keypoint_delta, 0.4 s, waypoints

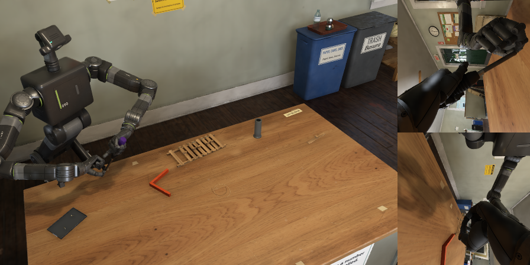R -493 1125 1237, 74 65 17, -12 -11 99, 0, tips 18 40 107, 19 51 109, 6 45 63, -10 43 56, -22 41 51. L -394 1007 1184, 27 53 -80, 78 37 50, 0, tips 64 -96 79, 21 -29 73, 5 -27 62, -11 -25 57, -29 -45 74. Base. Camera 2001, -3 59 80, 100 5 0

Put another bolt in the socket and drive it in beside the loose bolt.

R505503475493491555486487553t503517488i504483487m500500500r500500500l500500500 L512507506460476473457474481t500500501i501500496m500499499r500499497l500500500 B500500500
